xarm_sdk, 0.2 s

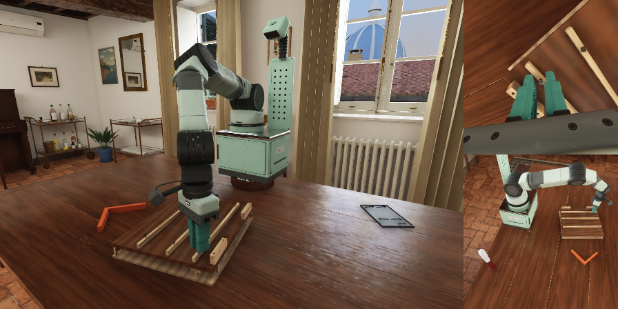R 558 185 70, 1 0 -100, -28 -96 -1, 17. Camera 928 534 406, -80 -55 -24, -57 82 -1
arm.set_servo_cartesian([557.6, 184.6, 69.6, -179.7, -0.4, -16.2])
arm.set_gripper_position(152)

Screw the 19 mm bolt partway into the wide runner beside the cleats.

arm.set_gripper_position(0)
